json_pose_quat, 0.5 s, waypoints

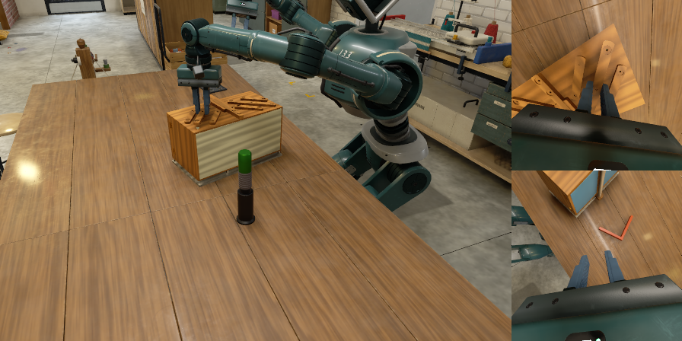R 414 -262 1061, 18 39 -90, 98 -7 17, 30. L 545 142 955, 0 0 -100, 98 -22 0, 15. Base. Camera 504 1141 1373, -9 -84 -53, -99 11 0
{"right": {"position": [0.414, -0.262, 1.061], "rotation": [0.078, -0.703, -0.677, -0.204], "gripper": 0.030}, "left": {"position": [0.545, 0.142, 0.955], "rotation": [0.000, -0.780, -0.626, 0.000], "gripper": 0.015}, "base": [0.000, 0.000, 0.000]}

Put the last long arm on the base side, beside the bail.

{"right": {"rotation": [0.079, -0.703, -0.677, -0.206]}, "left": {"position": [0.545, 0.143, 0.950], "rotation": [0.001, -0.780, -0.625, 0.000], "gripper": 0.000}}
